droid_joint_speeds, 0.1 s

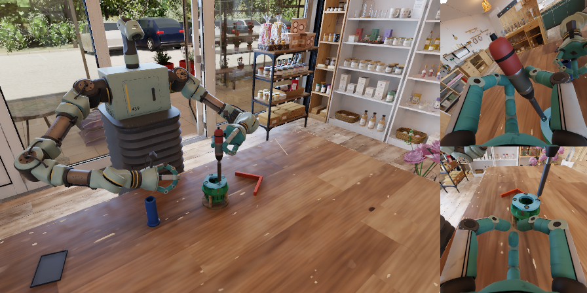R joints 54 47 -71 100 -59 42 -144, 488 -43 902, 8 95 -30, 85 -22 -47, 13, tips 0 -15 133, 13 8 133, -13 7 132. L joints 41 40 -35 100 -80 43 -149, 585 90 1031, 42 -91 -3, -91 -42 3, 20, tips 0 29 147, 6 -11 139, -5 -11 139. Torso joints 333. Base. Camera 1256 -400 1460, -72 52 -46, 59 81 -1

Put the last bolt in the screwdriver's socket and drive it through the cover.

[0.00, 0.00, 0.00, 0.00, 0.00, 0.00, 0.00, 0.90, 0.000, 0.000, 0.000, 0.000, 0.000, 0.000, 0.000, 0.000, 0.000, -0.05, -0.02, 0.01, -0.04, 0.03, 0.01, -0.10, 0.96, 0.000, 0.000, 0.000, 0.000, 0.000, 0.000, 0.000, 0.000, 0.000, 0.000, 0.000, 0.000, 0.00]
